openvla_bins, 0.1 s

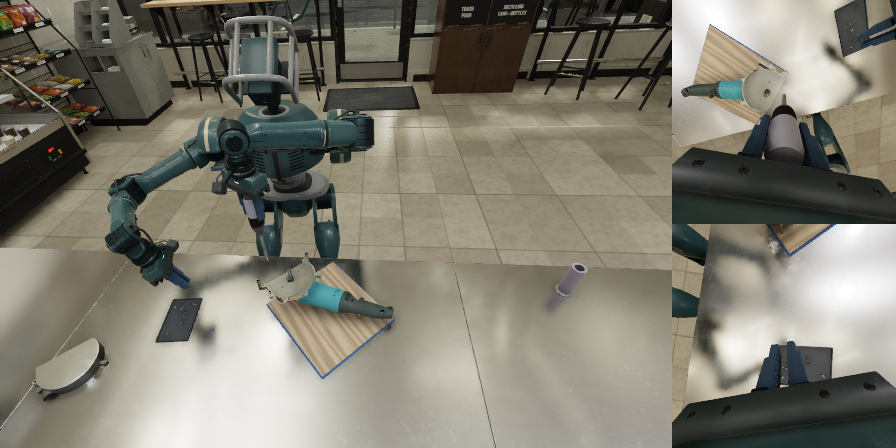R -442 170 935, 43 64 64, 27 59 -76, 10. L -211 -30 825, 5 75 66, -82 -35 45, 38. Base. Camera 1618, -6 -74 -67

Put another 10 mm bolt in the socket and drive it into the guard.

119 142 131 124 112 138 24 146 131 123 128 128 128 0 128 128 128
